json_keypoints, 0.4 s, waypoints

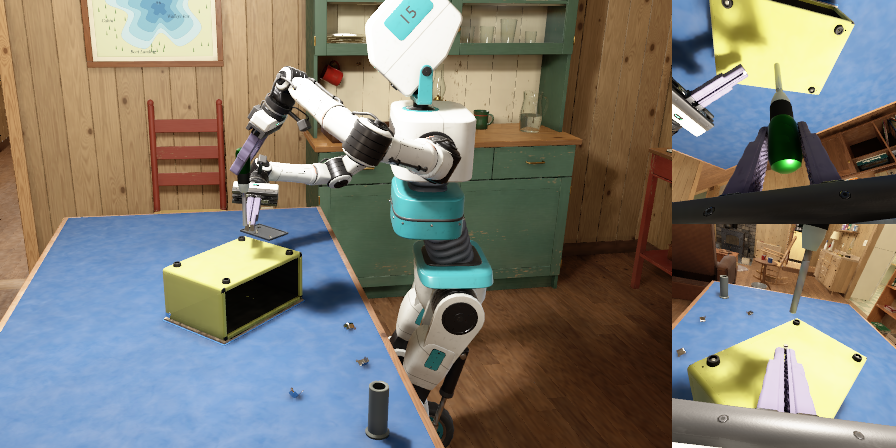R 530 125 217, 0 94 -34, 100 3 7, 2. L 539 207 401, 53 -14 -84, 26 97 0, 38. Base. Camera 288 1880 829, 0 -95 -33, -100 -1 1
{"right": {"points": [529.7, 12.3, 258.2, 518.5, 124.6, 216.1, 540.5, 125.2, 217.7]}, "left": {"points": [476.0, 224.7, 501.6, 546.8, 235.3, 401.1, 531.9, 179.6, 401.2]}, "base": [0.0, 0.0, 0.000]}

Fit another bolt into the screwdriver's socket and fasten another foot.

{"right": {"points": [529.7, 73.4, 226.9, 518.0, 191.9, 208.1, 541.4, 192.0, 208.3]}, "left": {"points": [475.6, 224.9, 502.3, 541.7, 217.5, 401.9, 536.4, 197.7, 402.0]}, "base": [0.0, 0.1, 0.000]}
